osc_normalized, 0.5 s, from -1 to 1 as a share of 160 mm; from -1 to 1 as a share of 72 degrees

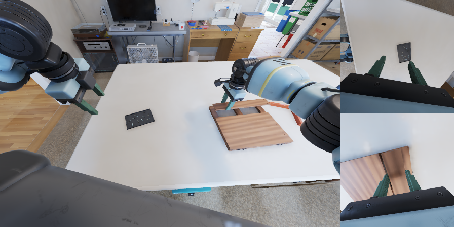R 686 -180 830, 0 -1 -100, 94 34 -1, 44. L 410 310 1006, 21 0 -98, 96 21 20, 62. Base. Head 13 50. Camera 203 17 1265, 63 14 -77, 22 -98 0

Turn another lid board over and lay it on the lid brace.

[0.001, -0.005, -0.083, -0.002, -0.003, 0.001, 0.31, 0.000, 0.000, 0.000, 0.000, 0.000, 0.000, -0.13, 0.000, 0.000, 0.000, 0.000, 0.000]
